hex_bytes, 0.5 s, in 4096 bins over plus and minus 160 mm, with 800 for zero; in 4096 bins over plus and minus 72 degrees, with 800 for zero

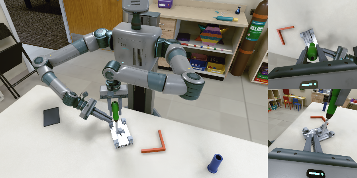R -138 826 733, 86 46 -21, -23 0 -97, 8. L -91 692 665, 0 100 0, -100 0 -9, 36. Base. Camera 889, 0 63 78, 100 -1 0

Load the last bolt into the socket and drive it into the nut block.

800800800800800800ED87FD7FF842800800800CB0800800800
